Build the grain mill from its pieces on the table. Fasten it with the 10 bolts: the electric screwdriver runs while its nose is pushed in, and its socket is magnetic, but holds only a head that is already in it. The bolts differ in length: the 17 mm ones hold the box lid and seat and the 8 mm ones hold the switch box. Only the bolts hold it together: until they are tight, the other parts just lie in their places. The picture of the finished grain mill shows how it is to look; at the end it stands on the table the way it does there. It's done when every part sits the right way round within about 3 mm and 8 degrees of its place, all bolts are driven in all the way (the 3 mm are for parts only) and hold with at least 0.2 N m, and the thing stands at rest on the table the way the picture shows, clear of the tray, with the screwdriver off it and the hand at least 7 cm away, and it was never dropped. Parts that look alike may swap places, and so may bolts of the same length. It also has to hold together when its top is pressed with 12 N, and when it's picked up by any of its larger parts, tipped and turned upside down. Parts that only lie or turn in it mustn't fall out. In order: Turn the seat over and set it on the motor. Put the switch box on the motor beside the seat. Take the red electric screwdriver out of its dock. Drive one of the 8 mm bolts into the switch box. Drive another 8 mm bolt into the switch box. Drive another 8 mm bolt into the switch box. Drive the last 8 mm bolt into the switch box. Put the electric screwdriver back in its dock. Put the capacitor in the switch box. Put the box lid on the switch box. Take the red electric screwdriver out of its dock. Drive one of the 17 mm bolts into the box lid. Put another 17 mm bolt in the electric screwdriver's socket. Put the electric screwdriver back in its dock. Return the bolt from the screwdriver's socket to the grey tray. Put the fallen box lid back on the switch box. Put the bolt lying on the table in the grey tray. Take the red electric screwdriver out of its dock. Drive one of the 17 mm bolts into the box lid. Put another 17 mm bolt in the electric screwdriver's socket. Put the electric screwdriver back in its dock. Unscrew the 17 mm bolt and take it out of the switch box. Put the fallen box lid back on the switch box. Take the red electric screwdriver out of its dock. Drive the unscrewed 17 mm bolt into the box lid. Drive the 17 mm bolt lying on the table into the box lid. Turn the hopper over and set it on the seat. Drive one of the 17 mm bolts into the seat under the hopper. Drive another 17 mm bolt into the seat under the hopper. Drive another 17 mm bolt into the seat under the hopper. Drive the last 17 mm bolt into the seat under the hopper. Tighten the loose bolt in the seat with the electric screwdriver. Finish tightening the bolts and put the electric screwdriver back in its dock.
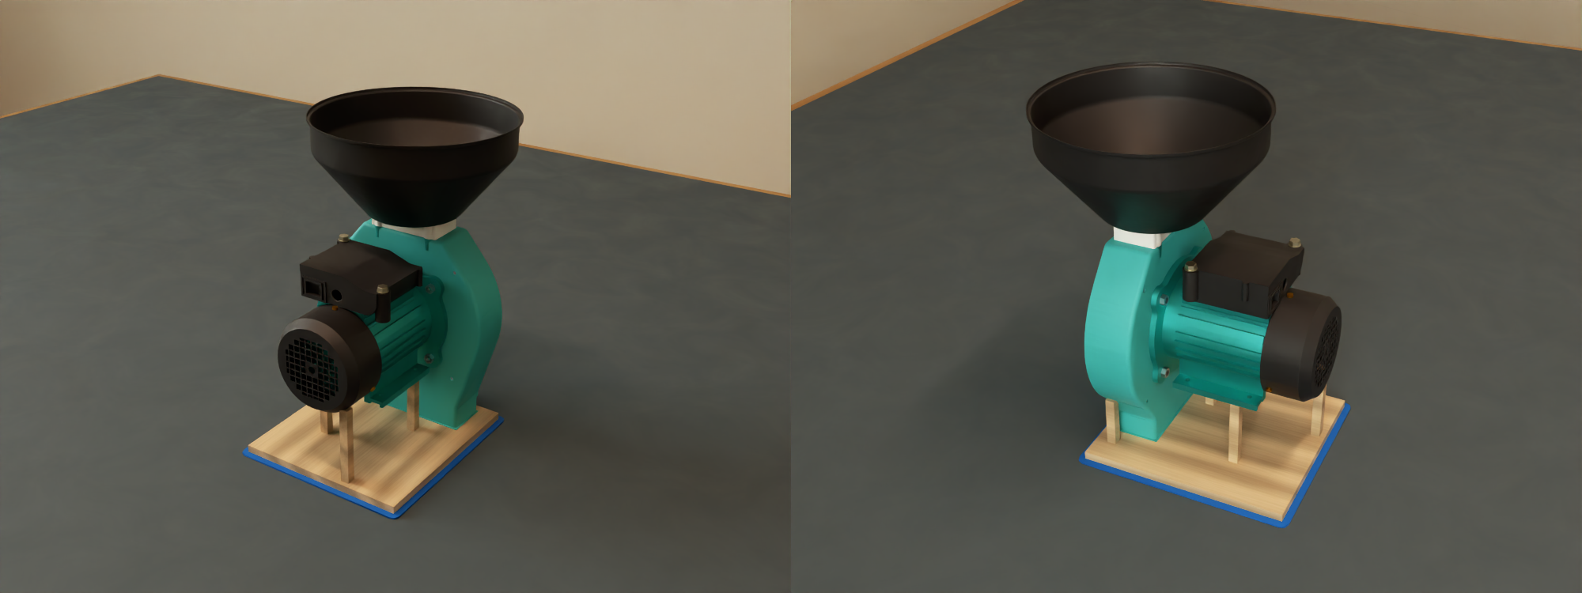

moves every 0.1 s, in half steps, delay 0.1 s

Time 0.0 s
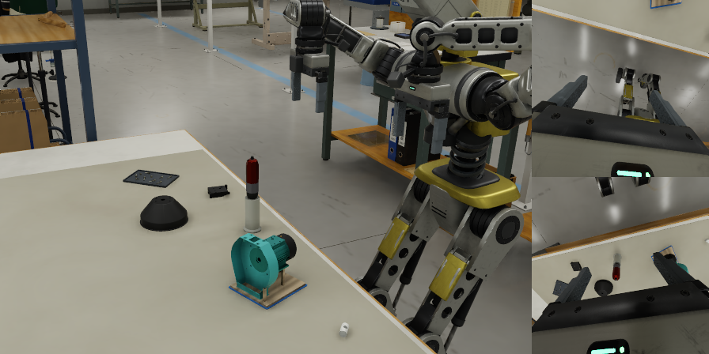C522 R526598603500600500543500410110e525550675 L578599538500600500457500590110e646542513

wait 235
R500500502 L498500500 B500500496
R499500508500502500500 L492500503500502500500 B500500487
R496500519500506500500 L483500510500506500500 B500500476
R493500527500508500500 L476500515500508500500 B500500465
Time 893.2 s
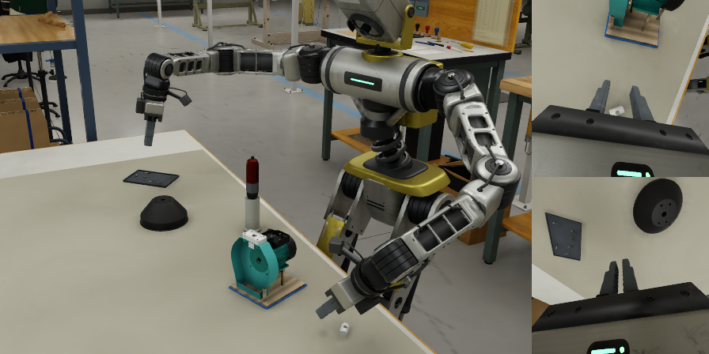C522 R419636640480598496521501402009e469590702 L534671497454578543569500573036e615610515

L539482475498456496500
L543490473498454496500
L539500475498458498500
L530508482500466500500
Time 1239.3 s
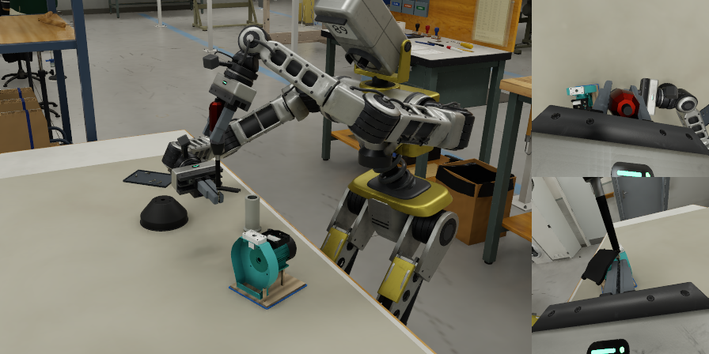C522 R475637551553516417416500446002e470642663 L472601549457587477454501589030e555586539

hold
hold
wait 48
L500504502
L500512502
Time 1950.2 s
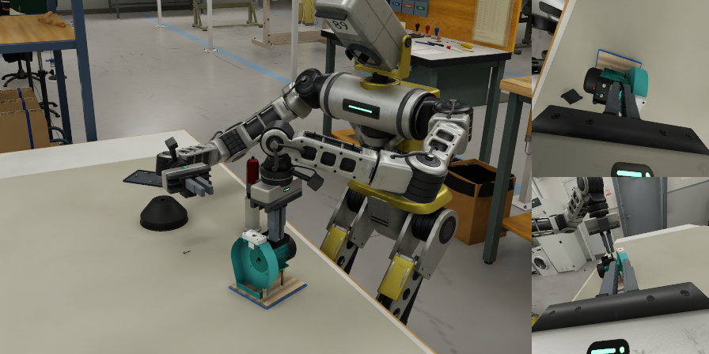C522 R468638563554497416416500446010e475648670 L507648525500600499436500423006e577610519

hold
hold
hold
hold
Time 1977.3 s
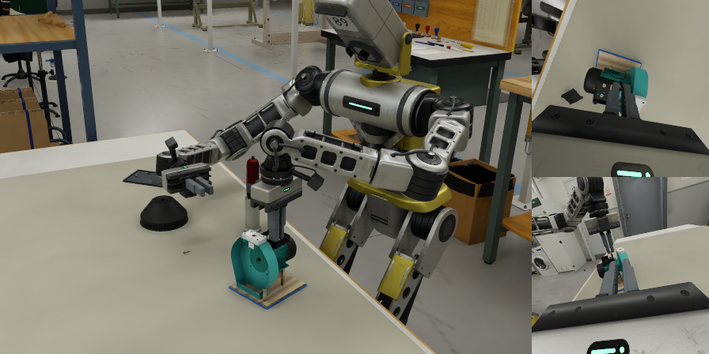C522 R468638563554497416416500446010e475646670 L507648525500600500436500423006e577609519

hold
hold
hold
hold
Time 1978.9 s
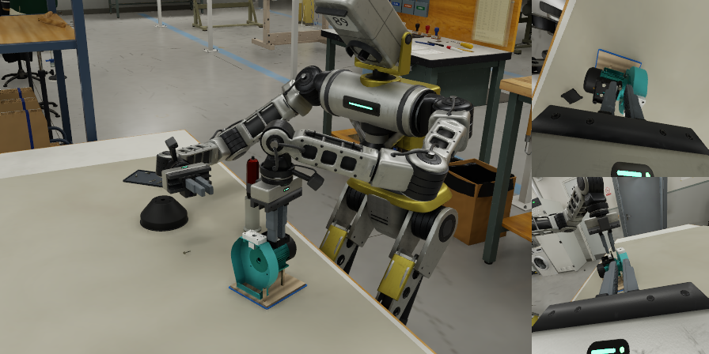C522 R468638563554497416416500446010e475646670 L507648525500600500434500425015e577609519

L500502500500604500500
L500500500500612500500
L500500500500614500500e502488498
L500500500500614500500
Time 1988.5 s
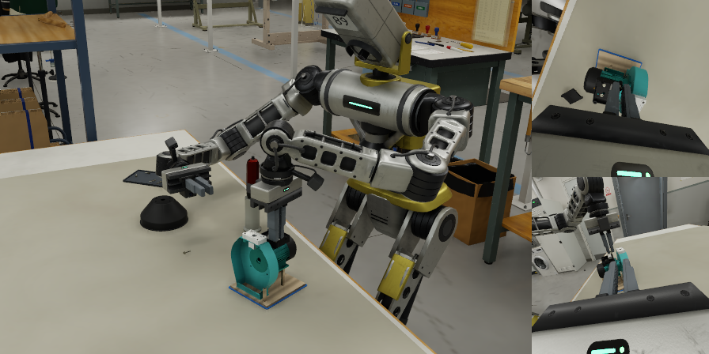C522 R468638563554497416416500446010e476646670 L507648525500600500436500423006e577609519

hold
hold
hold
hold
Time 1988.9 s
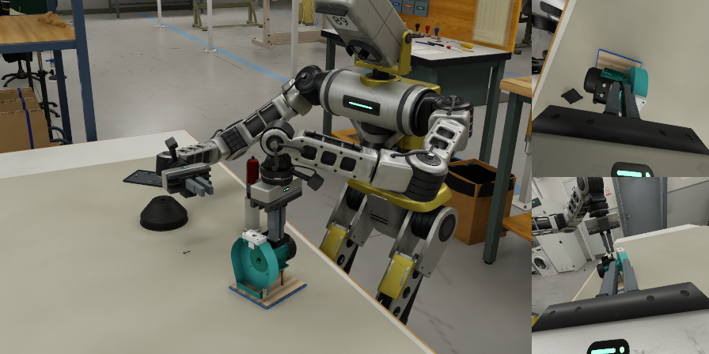C522 R468638563554497416416500446010e476646670 L507648525500600500436500423006e577609519

hold
hold
hold
hold
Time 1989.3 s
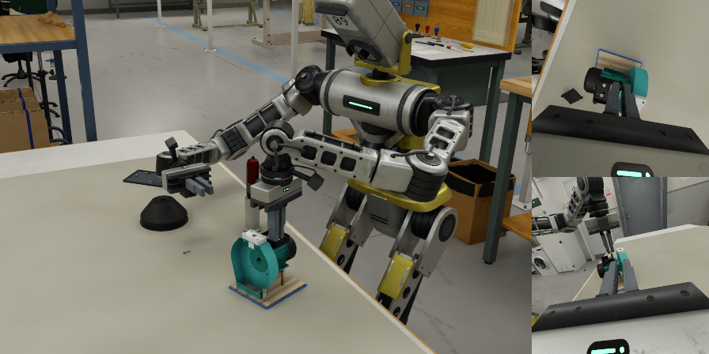C522 R468638563554497416416500446010e476646670 L507648525500600500436500423006e577609519

hold
hold
hold
hold
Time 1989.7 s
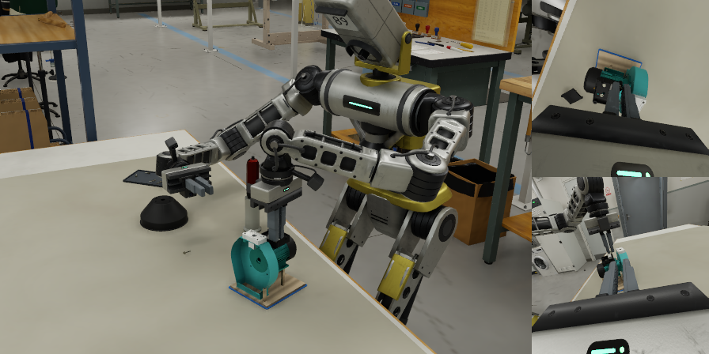C522 R468638563554497416416500446010e476646670 L507648525500600500436500423006e577609519

hold
hold
hold
hold
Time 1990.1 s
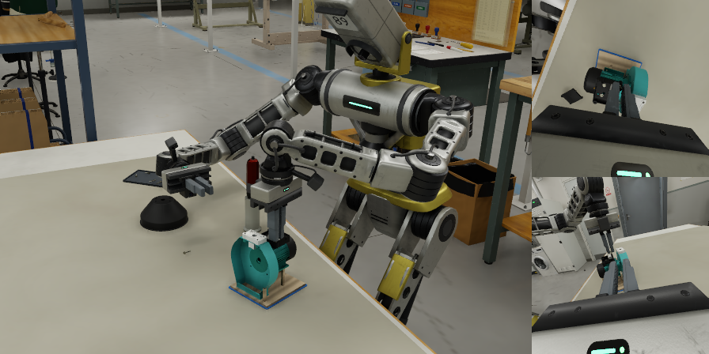C522 R468638563554497416416500446010e476646670 L507648525500600500436500423006e577609519

hold
hold
hold
hold
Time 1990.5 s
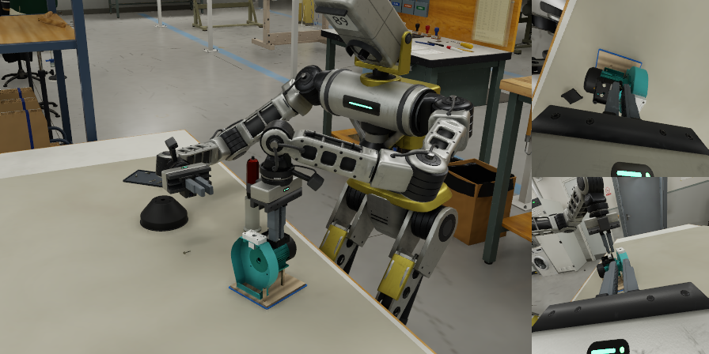C522 R468638563554497416416500446010e476646670 L507648525500600500436500423006e577609519

hold
hold
hold
hold
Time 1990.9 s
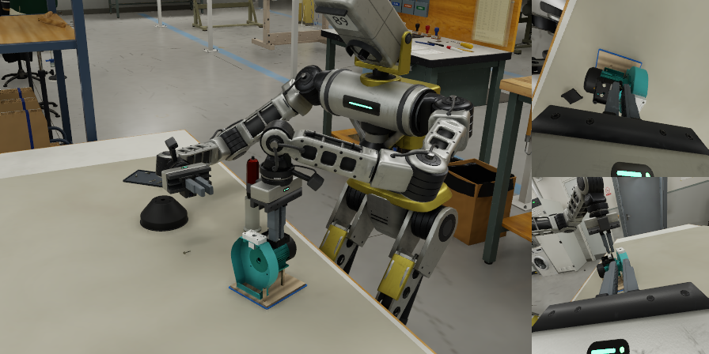C522 R468638563554497416416500446010e476646670 L507648525500600500436500423006e577609519

hold
hold
hold
hold
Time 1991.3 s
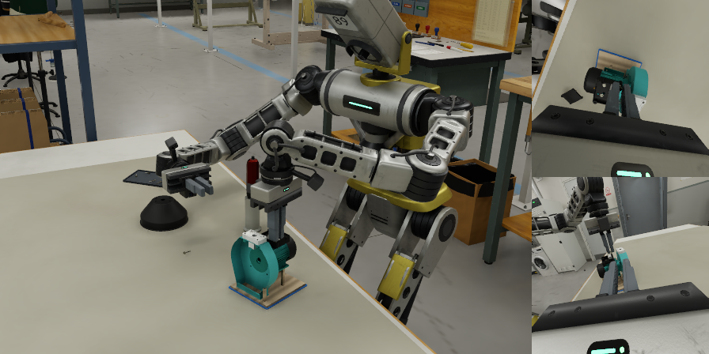C522 R468638563554497416416500446010e476646670 L507648525500600500436500423006e577609519

hold
hold
hold
hold
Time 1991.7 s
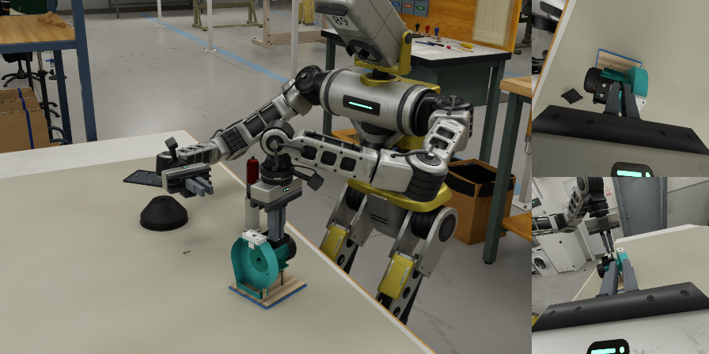C522 R468638563554497416416500446010e476646670 L507648525500600500436500423006e577609519

hold
hold
hold
hold
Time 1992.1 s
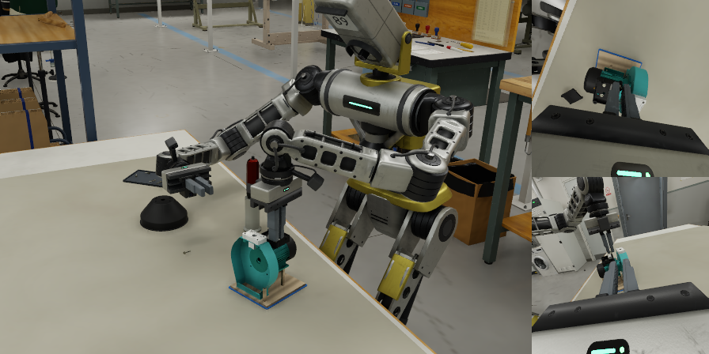C522 R468638563554497416416500446010e476646670 L507648525500600500436500423006e577609519

hold
hold
hold
hold
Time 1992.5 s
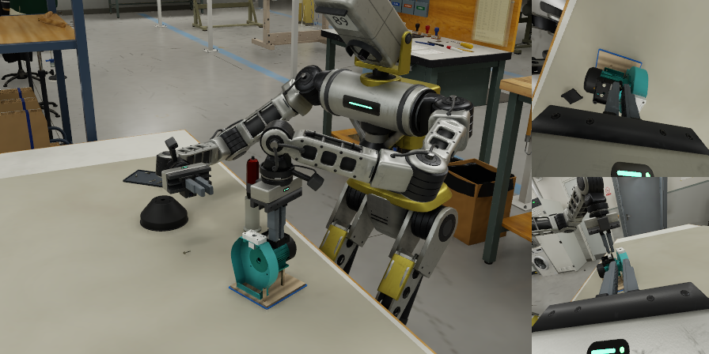C522 R468638563554497416416500446010e476646670 L507648525500600500436500423006e577609519

hold
hold
hold
hold
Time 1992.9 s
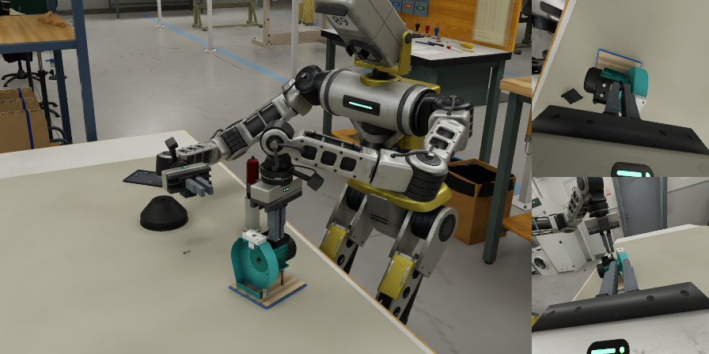C522 R468638563554497416416500446010e476646670 L507648525500600500436500423006e577609519

hold
hold
hold
hold
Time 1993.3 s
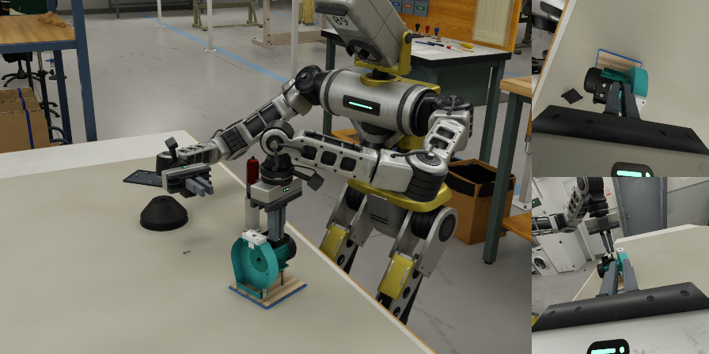C522 R468638563554497416416500446010e476646670 L507648525500600500436500423006e577609519

hold
hold
hold
hold
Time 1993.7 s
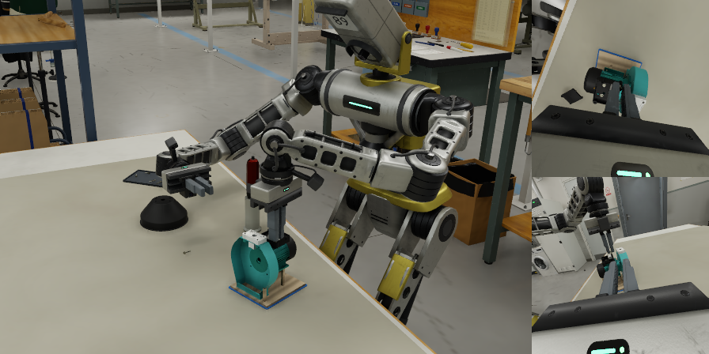C522 R468638563554497416416500446010e476646670 L507648525500600500436500423006e577609519

hold
hold
hold
hold
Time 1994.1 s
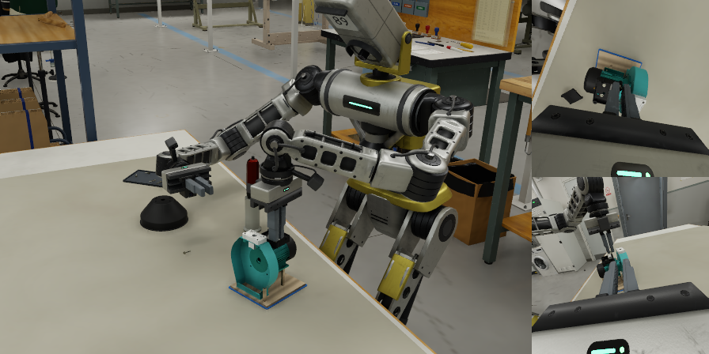C522 R468638563554497416416500446010e476646670 L507648525500600500436500423006e577609519

hold
hold
hold
hold
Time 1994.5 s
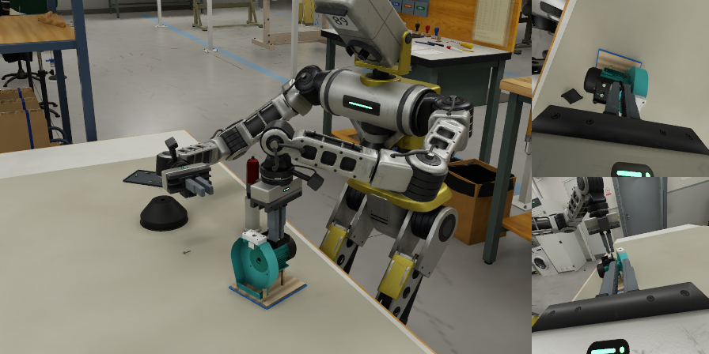C522 R468638563554497416416500446010e476646670 L507648525500600500436500423006e577609519

hold
hold
hold
hold
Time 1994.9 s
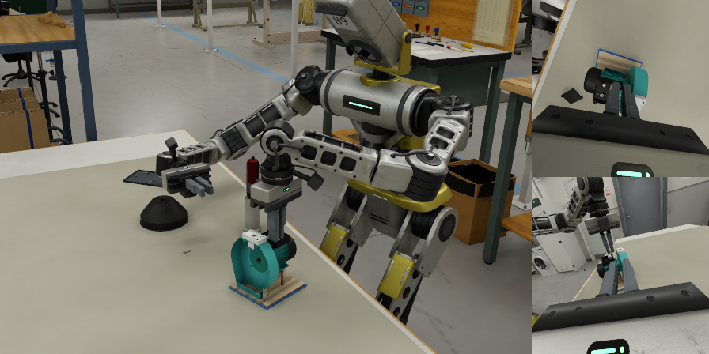C522 R468638563554497416416500446010e476646670 L507648525500600500436500423006e577609519

hold
hold
hold
hold
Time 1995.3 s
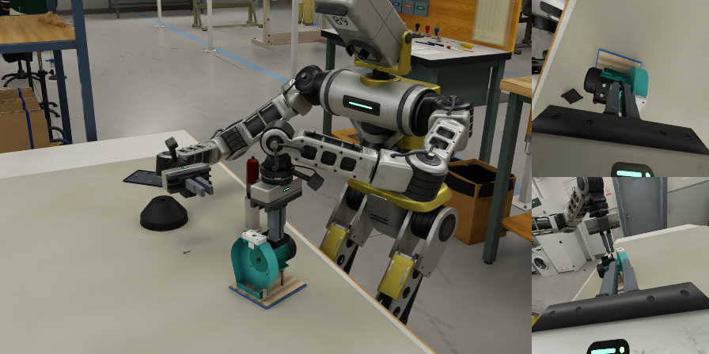C522 R468638563554497416416500446010e476646670 L507648525500600500436500423006e577609519

hold
hold
hold
hold
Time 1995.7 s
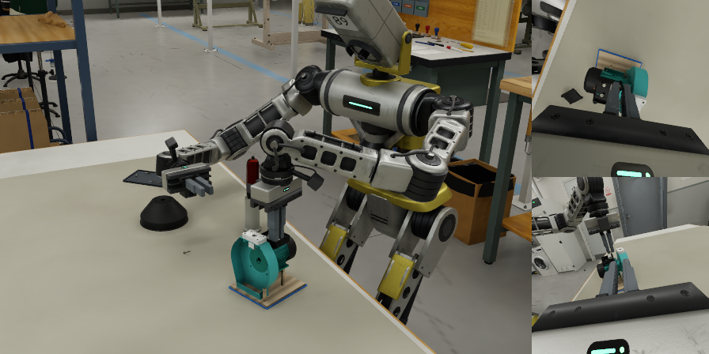C522 R468638563554497416416500446010e476646670 L507648525500600500436500423006e577609519

hold
hold
hold
hold
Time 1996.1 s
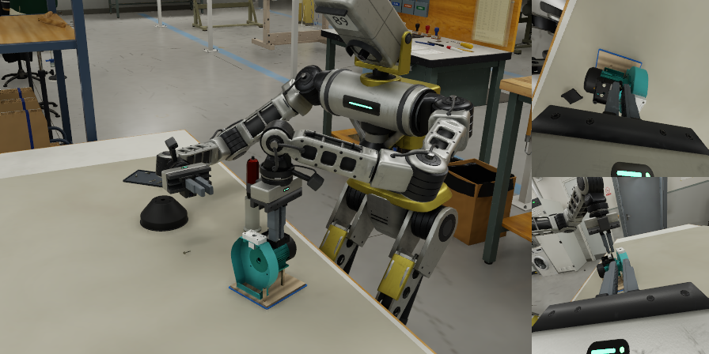C522 R468638563554497416416500446010e476646670 L507648525500600500436500423006e577609519

hold
hold
hold
hold
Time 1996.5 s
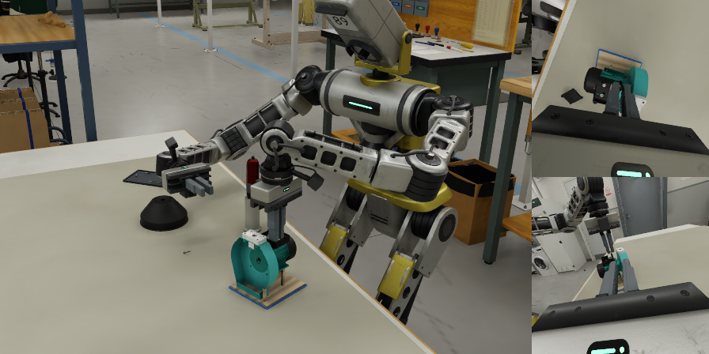C522 R468638563554497416416500446010e476646670 L507648525500600500436500423006e577609519

hold
hold
hold
hold
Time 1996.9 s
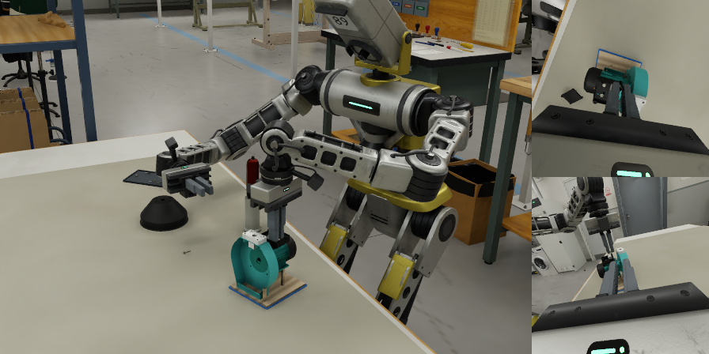C522 R468638563554497416416500446010e476646670 L507648525500600500436500423006e577609519

hold
hold
hold
hold
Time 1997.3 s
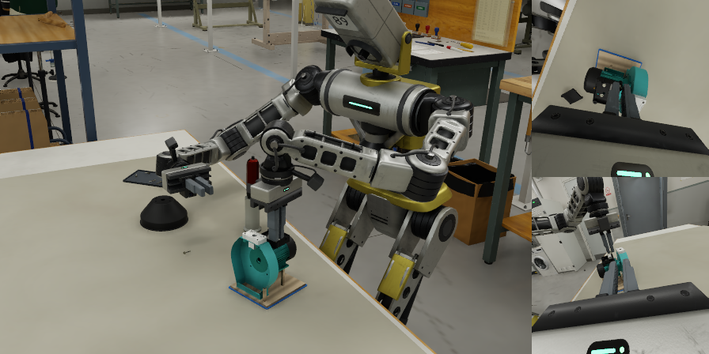C522 R468638563554497416416500446010e476646670 L507648525500600500436500423006e577609519

hold
hold
hold
hold
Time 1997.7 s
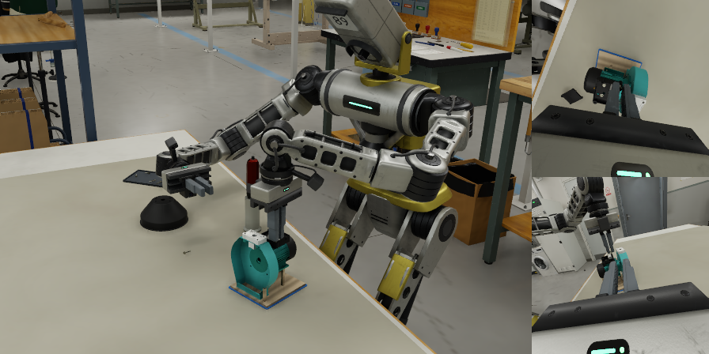C522 R468638563554497416416500446010e476646670 L507648525500600500436500423006e577609519

hold
hold
hold
hold
